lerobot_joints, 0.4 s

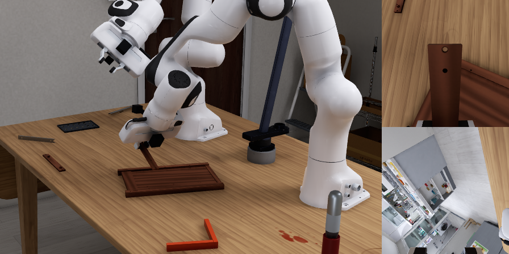R joints 40 -22 -26 146 -109 5 44, 514 -166 370, 79 24 -57, -61 40 -68, 34. L joints 27 19 21 131 78 9 63, 466 -33 134, 14 -52 -84, -99 -9 -11, 20. Camera 1359 1529 774, -54 -78 -31, -83 56 2
{"right_j1.pos": 40.4, "right_j2.pos": -22.1, "right_j3.pos": -26.2, "right_j4.pos": 145.8, "right_j5.pos": -108.5, "right_j6.pos": 4.7, "right_j7.pos": 44.4, "right_grip.pos": 43, "left_j1.pos": 27.2, "left_j2.pos": 19.2, "left_j3.pos": 21.1, "left_j4.pos": 131.2, "left_j5.pos": 78.4, "left_j6.pos": 8.7, "left_j7.pos": 62.6, "left_grip.pos": 25}

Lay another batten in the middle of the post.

{"right_j1.pos": 46.7, "right_j2.pos": -24.3, "right_j3.pos": -34.8, "right_j4.pos": 149.9, "right_j5.pos": -63.9, "right_j6.pos": 8.4, "right_j7.pos": 22.6, "right_grip.pos": 43, "left_j1.pos": 44.8, "left_j2.pos": 21.0, "left_j3.pos": 2.8, "left_j4.pos": 131.8, "left_j5.pos": 39.6, "left_j6.pos": 12.5, "left_j7.pos": 93.0, "left_grip.pos": 0}
